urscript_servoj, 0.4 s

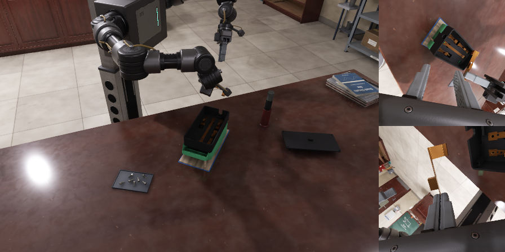R joints 94 42 -95 82 -64 50 -40, 544 -196 264, -26 73 -64, -9 -67 -73, 0. L joints 109 17 -100 101 -49 11 30, 535 -33 314, 12 -53 -84, 44 -73 52, 40. Torso joints 728. Base. Camera 916 -1203 922, -33 70 -64, 91 42 0
servoj([1.6453, 0.7290, -1.6599, 1.4253, -1.1182, 0.8643, -0.6917]) # right
rq_move(255) # right
servoj([1.9063, 0.2984, -1.7401, 1.7656, -0.8594, 0.1900, 0.5258]) # left
rq_move(163) # left
set_torso([0.728])
set_base([0.000, 0.000, 0.0000])

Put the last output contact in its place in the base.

servoj([1.6267, 0.5658, -1.6595, 1.3824, -1.0693, 0.9658, -0.8168]) # right
servoj([1.8799, 0.2538, -1.7368, 1.7152, -0.8438, 0.1772, 0.5169]) # left
set_base([0.000, 0.000, -0.0005])
